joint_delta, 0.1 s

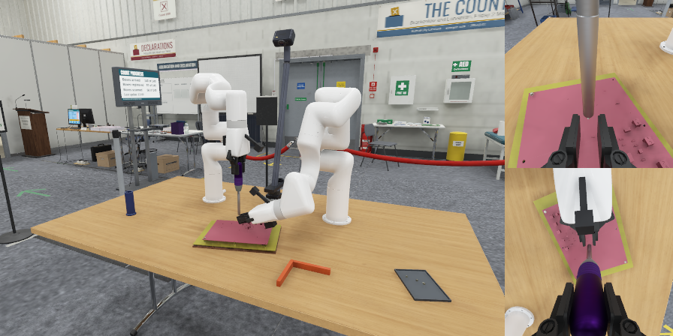R joints 23 2 23 105 0 74 -40, 400 17 289, -1 0 -100, 100 -7 -1, 31. L joints 5 16 11 144 96 62 -159, 399 42 87, 1 -93 -37, -100 -1 0, 19. Camera 1371 569 547, -87 -44 -23, -45 89 -1

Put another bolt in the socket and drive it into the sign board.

R500500500499500502500469 L500500500500500500501498
